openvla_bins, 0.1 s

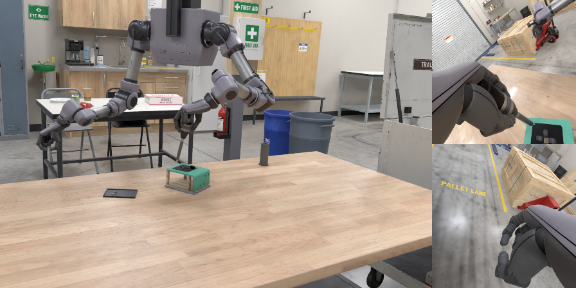R -760 32 1974, -4 99 14, -100 -5 1, 2, tips 15 34 109, 22 58 110, 5 44 74, -11 40 66, -27 38 59. L -115 -54 1644, -29 92 27, 96 27 11, 25, tips 15 -28 124, 22 -68 125, 5 -68 125, -12 -43 56, -28 -40 51. Base. Camera 560, 6 -97 -23

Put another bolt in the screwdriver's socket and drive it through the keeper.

128 128 128 128 128 128 5 128 128 128 128 128 128 128 128 128 128 128 128 128 128 128 128 128 128 128 128 128 27 128 128 128 128 128 128 128 128 128 128 128 128 128 128 128 128 128 128
